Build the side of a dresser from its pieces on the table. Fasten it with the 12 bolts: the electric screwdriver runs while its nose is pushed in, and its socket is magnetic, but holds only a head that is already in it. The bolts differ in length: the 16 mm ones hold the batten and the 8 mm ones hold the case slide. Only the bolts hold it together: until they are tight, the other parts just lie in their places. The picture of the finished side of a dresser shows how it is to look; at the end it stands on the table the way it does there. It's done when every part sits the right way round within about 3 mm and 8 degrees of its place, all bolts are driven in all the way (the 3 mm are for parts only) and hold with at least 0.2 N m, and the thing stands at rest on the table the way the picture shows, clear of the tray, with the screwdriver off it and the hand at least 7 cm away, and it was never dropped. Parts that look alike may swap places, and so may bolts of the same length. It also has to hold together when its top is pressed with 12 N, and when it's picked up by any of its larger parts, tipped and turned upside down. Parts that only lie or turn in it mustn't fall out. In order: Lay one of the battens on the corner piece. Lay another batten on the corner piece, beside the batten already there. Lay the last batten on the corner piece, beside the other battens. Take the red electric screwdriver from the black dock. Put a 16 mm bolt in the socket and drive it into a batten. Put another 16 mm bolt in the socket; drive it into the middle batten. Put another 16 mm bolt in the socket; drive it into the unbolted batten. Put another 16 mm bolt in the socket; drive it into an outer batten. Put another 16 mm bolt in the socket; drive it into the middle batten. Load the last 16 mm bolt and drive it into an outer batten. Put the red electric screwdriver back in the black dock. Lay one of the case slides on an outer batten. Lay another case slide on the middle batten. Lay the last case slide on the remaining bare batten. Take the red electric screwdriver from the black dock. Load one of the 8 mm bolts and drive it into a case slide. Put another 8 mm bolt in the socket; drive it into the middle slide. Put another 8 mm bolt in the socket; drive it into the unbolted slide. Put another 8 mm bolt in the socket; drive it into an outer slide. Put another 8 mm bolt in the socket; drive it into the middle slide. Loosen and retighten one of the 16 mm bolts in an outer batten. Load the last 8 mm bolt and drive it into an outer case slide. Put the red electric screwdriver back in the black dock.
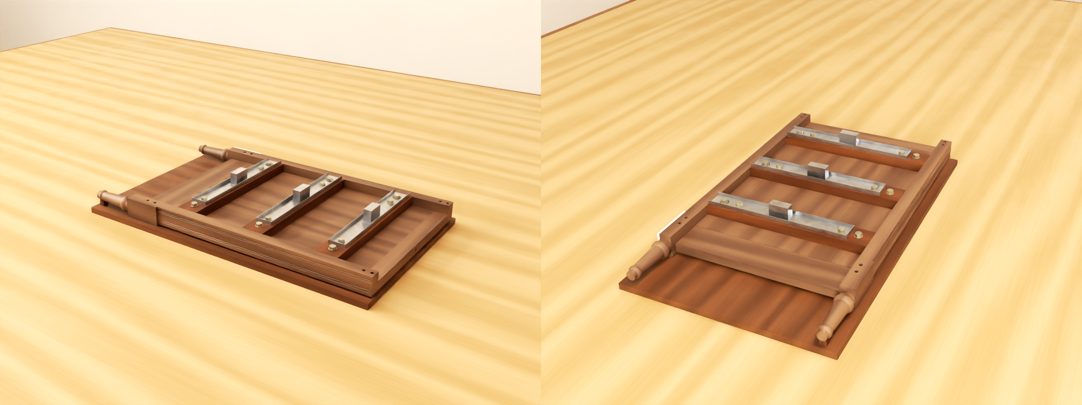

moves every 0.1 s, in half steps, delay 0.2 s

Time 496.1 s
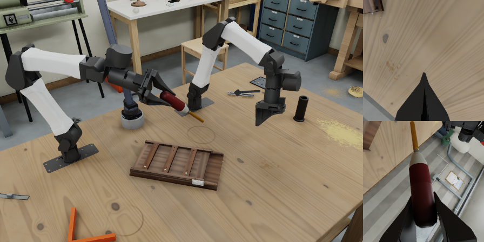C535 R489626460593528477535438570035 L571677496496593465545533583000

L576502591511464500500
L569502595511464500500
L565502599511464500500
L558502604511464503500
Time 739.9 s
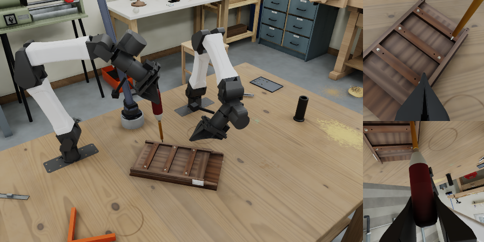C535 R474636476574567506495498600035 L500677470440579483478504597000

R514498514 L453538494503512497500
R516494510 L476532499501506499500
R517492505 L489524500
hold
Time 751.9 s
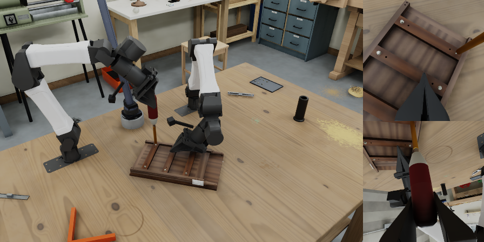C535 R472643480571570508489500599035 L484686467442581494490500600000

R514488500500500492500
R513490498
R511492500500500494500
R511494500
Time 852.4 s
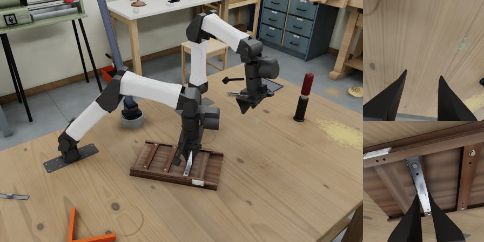C535 R502686454504597526403498524017 L563669510518597485576496565050

R472460448497530503500 L547520610524464493500
R459460430496544504500 L538518613525464494494
R442464413494560506500 L533514615525464497500
R428468405494570506500 L526510614525464497495
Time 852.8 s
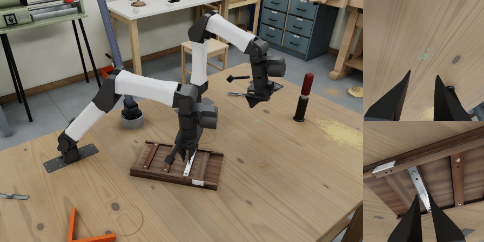C535 R498680447507597524407497537017 L572673529524597504559482579038

R418472406494576506500 L514508612524466498500
R412474412496578504500 L504506610524468501494
R410476424496576504500 L497506615524468501500
R410476435497574503500 L492508612524470501496
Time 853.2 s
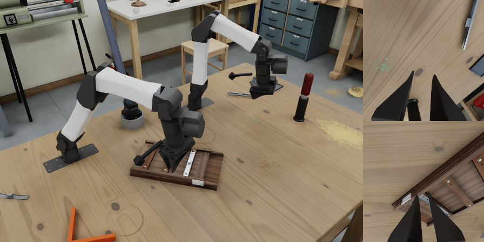C535 R484674428514598516434498575017 L577675550521594525539468586027

R407478443497574503500 L487518599521474504500
R400482448497578503500 L489526584516480504500
R398486456499578501500 L495534562510486501500
R398490465497580500500 L499538544507492501500
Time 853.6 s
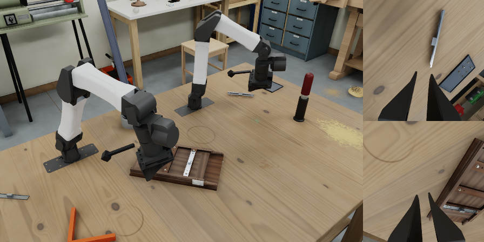C535 R466669416519598505478499598017 L575678570513590542523456587023

R402492472499580499500 L500532528
R402494475499580499500 L500524517
R405496480499578499500 L500512508
R408500486497576497500
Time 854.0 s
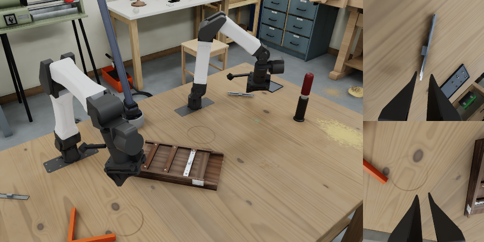C535 R447667409520598493530500595017 L575685578511588546519453586023

R419502494497570497500
R436502500499558496500
R455502501499542496500
R469502500499526499500
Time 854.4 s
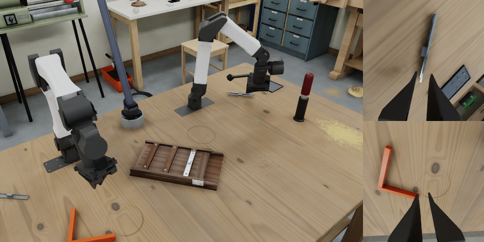C535 R431667407517597483571500571017 L575686578511588546520453586023

R483502500500514500500
R493502502500506500500
hold
hold
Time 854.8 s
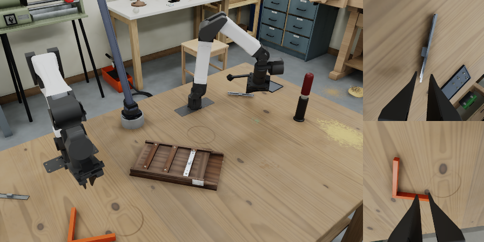C535 R426668407516597480581499559017 L575686578511588546520453586023

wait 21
L500504503
L501508504500500500497
L503514508500500500507
L503522511500500500497
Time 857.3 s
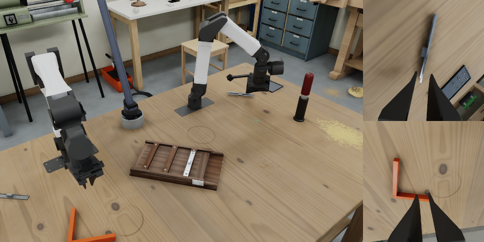C535 R426668408516597480581499559017 L575686579511588546520453586022

L502526516
L502526516
L502520513
L503514508
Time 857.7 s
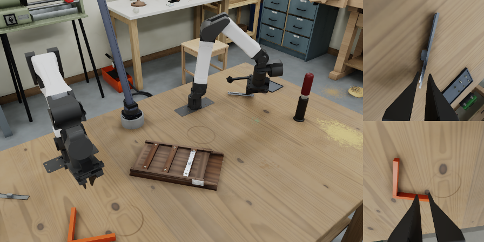C535 R426668408516597480581499559017 L575690581511588546519453586017

L501508504
hold
hold
L500502500500500500495
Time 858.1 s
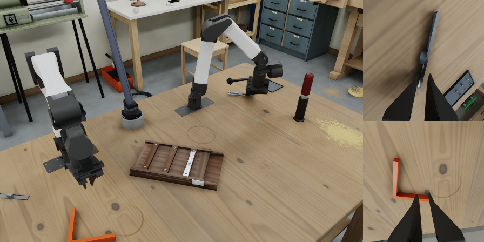C535 R426668408516597480581499559017 L576692582511588546519453586017

hold
L500502500499500501496
hold
L500500500500500500497
hold
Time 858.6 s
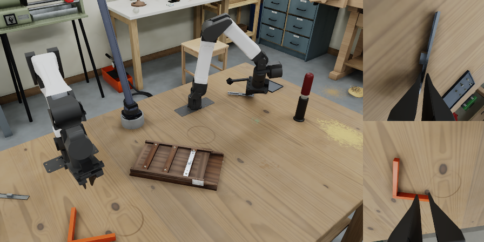C535 R426668408516597480581499559017 L576692582510588546519453586009

L500500500500500500497
hold
hold
hold
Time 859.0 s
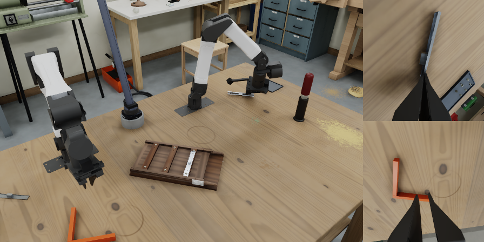C535 R426668408516597480581499559017 L576692583510588546520453586001

hold
L500500500500500500505
L500500500500500500505
hold
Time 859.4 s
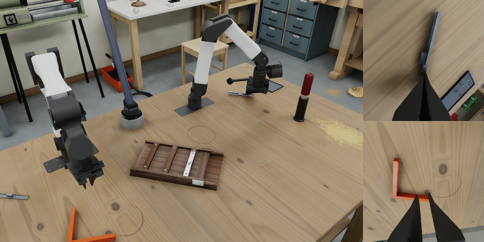C535 R426668408516597480581499559017 L576692582510588546520453586002

hold
hold
hold
hold
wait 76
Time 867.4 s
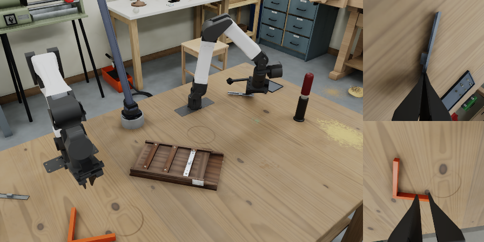C535 R426668408516597480581499559017 L576692582510588546520453586002

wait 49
R501498499499498501500
R507496501497492500500 L500494500
R516494504497482500504 L499486499
R527488509494468500500 L500470497497502500500
R540482516492454500500 L501458490
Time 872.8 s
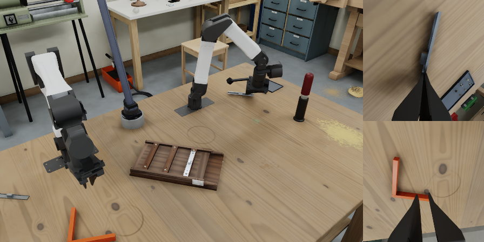C535 R426668408516596479579500561017 L575692582510588546520453586002

R554478525490438502500 L501454476492506500500
R563476530487428502500 L498460459484510502500
R566474536484422502500 L498472431476516502500
R564476540484424502500 L494486408467520502500
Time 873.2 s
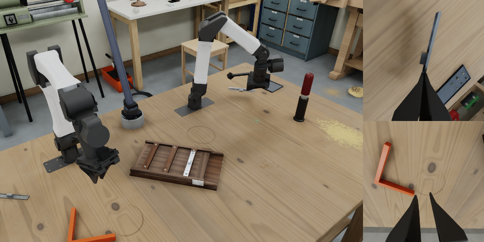C535 R435664411522596480555505583021 L576684580511590542521456587002

R560476542486426500500 L487496396463524503500
R559474543486428500500 L477498389460526506500
R564472546484426499500 L467496385461526509500
R569470553483424497504 L459492385462526510500
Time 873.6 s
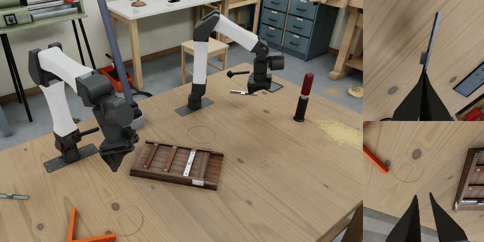C535 R447659418529594484508515599021 L574682562515597520535476591002

R569468561484422496500 L455488392463524512500
R565468568484424496500 L449484398465524513500
R556468571483428495500 L441478400465524516500
R551468571483428495500 L435474401466524517500
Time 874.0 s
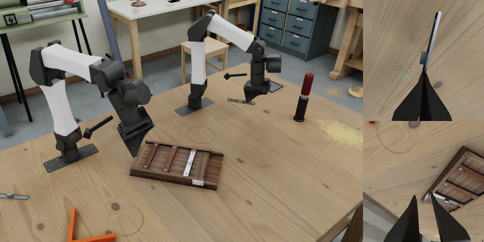C535 R460653429537592490460525588025 L567679541510599493551501586002

R548466577483426495500 L433474399468524519500
R549464581482424493500 L436476396469522520500
R549464590481424490500 L439472399472522520500
R547464593481426490500 L438472403475520520500
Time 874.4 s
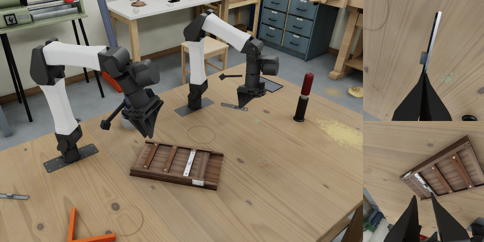C535 R470647443542591499425535557025 L555675522496596471563524574002

R535466596481428490500 L435476409478520523500
R526468597483430489504 L432478415481520523500
R520470600483432489500 L425476419482520524500
R520476597484436488500 L417472422483522526500
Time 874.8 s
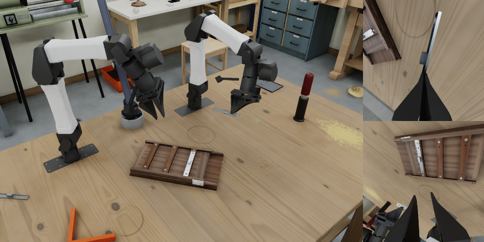C535 R479641461545589508411544511026 L544670504479588458568544559002

R521492585487446490500 L408470428483522529500
R522510566491460492500 L404468432485524530500
R522524544494476494500 L396464438486524531500
R519530527497488497503 L395462445491524530500
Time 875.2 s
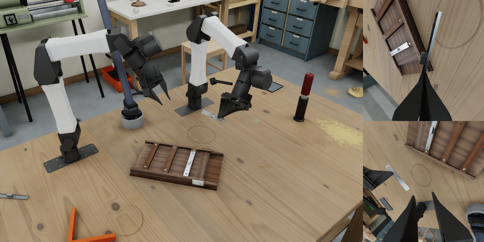C535 R482638478545587518417549472029 L528665490458578454567561543002

R514526514 L396460458493524530500
R509520506500500500495 L403460468495524531500
R504510501500500500500 L411460477498522528500
L421464484499518524500
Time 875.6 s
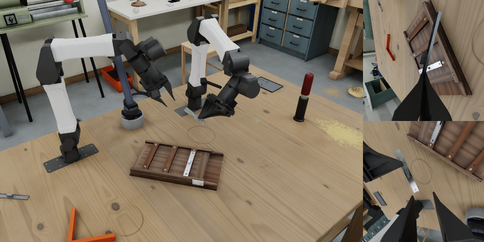C535 R486643482545587519420549466032 L509658480437566458560575528002

L440474490499514518500
L460484495500510511500
L479492496500504506500
hold
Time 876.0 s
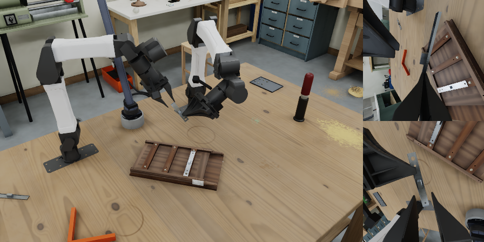C535 R486643482545587519420549466027 L495652477424555466551583521002

hold
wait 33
R501502501
R504504501
R509508503500500500503
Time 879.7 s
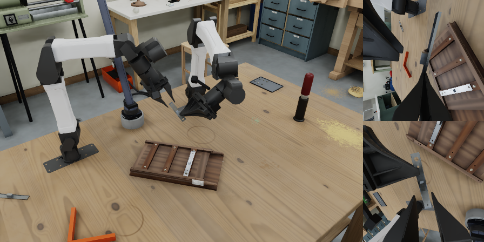C535 R486643482545587519420549466027 L494652477423555466551584521002

R511514503499500499500
R514518503499500499495
R516522504
R516524504499500499500
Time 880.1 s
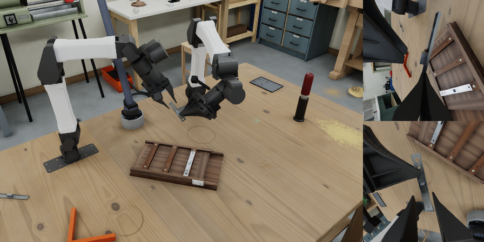C535 R487645482546587519420549466030 L494652477423555466551584521002

R517524503499500499496
R513518501
R509512503
R504508501
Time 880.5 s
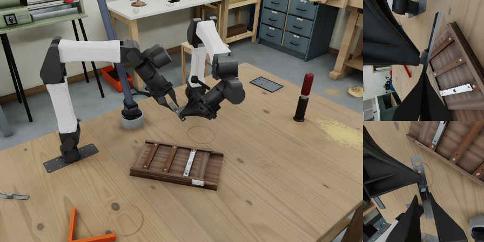C535 R490650483546587519421550465021 L494652477423555466551584521002

hold
hold
hold
R501502499499500499495
hold
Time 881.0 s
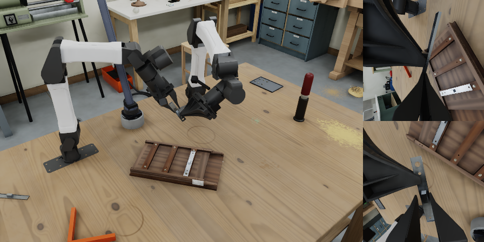C535 R491651483546587519421550465021 L494652477423555466551584521002

R500500500500500500495
R500498500500500500495
R500498500500500500495
R500500500500500500497
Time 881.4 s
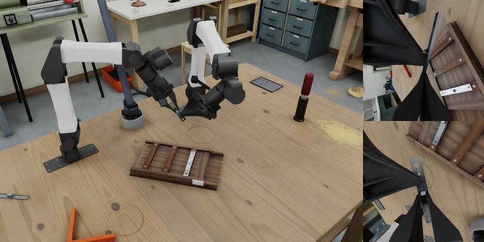C535 R491651483546587518421550465011 L494652477423555466551584521002

R503498500499500499497
hold
hold
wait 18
L500498500500500503514
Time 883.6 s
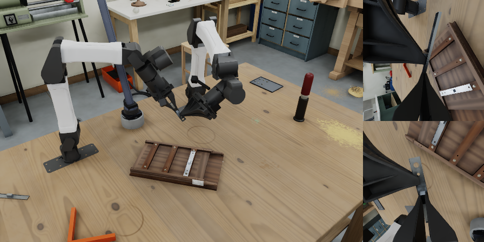C535 R491651483546587518420549465006 L494652477423555466551584521002

hold
L497498500
L497498500500500500500
L501498501
L506496503
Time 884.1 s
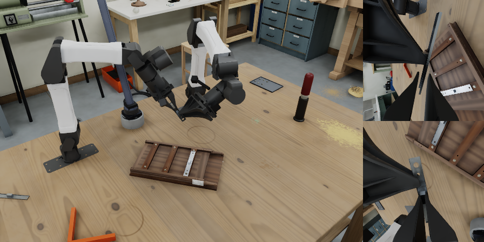C535 R491651483546587518420549465006 L494652477423554466550584521016

L514492505
L530486512500500497500
R503500500 L548486516501498493500
R503502497500502500500 L564496520503496483500
R503512491500506506500 L578516523502492472500
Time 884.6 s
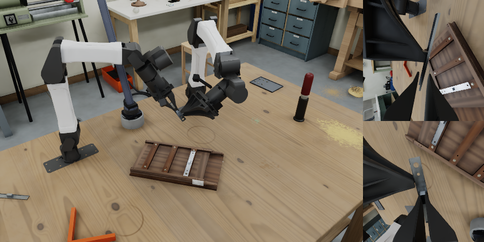C535 R491651483546587518420549465006 L496650478423555466551584521016

R501526479500514514500 L588538524505490460500
R498546462499526524500 L597552527508488452500
R494568446498538537500 L605556530510484446500
R486582437498546545500 L609552534512482445500
